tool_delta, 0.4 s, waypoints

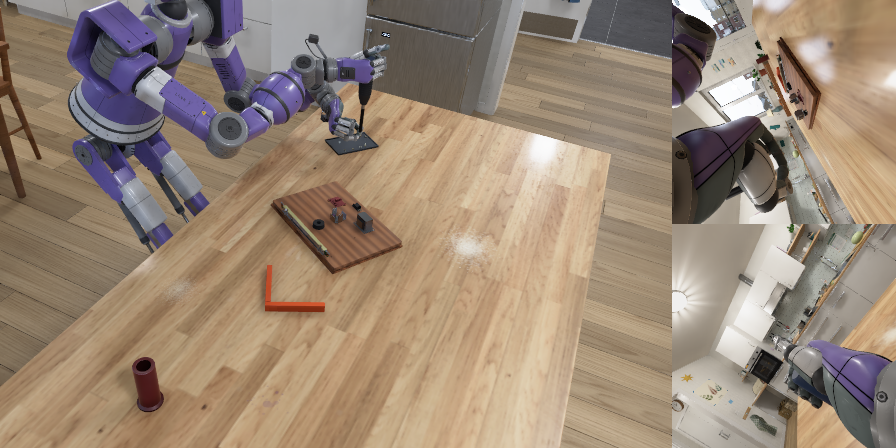R 172 609 1532, 70 -8 71, 71 -2 -70, 0, tips 67 94 80, 22 42 81, 5 40 79, -11 37 76. L 139 835 1485, 88 19 -43, 43 2 90, 0, tips 17 -39 106, 19 -51 108, 7 -45 63, -10 -44 55. Base. Camera 1717, 5 62 79, 100 -8 0

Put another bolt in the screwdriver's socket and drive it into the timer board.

R500500501499499500500t497501500i500500494m500502495r500500496 L495500501501500500500t501497499i501505497m500500500r500501500 B500500500
